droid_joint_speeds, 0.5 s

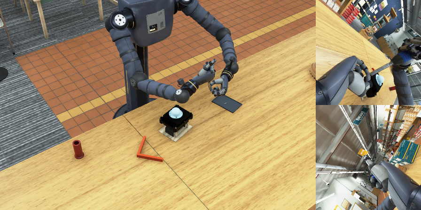R joints 43 6 -13 66 130 -73 17, 579 -26 389, -58 68 45, 81 55 21, 0, tips 68 94 79, 21 38 76, 5 30 66, -11 29 65, -28 40 74. L joints 45 32 -57 80 126 -32 21, 589 -8 188, -26 -96 -7, -95 25 21, 0, tips 18 -41 105, 19 -53 107, 7 -44 66, -10 -42 59, -21 -41 54. Torso joints 683. Base. Camera 1607 -1094 1415, -60 44 -67, 60 80 -1

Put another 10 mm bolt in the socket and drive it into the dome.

[0.00, 0.00, 0.00, 0.00, 0.00, 0.00, 0.00, 1.00, 0.000, 0.000, 0.000, 0.000, 0.000, 0.000, 0.000, 0.000, 0.000, 0.000, 0.000, 0.000, 0.000, 0.000, 0.000, 0.02, -0.04, 0.03, -0.10, 0.06, -0.17, -0.05, 1.00, 0.000, -0.002, -0.002, 0.000, 0.000, 0.000, 0.000, 0.000, 0.000, 0.000, 0.000, 0.000, 0.000, 0.000, 0.000, 0.000, 0.000, 0.000, 0.000]
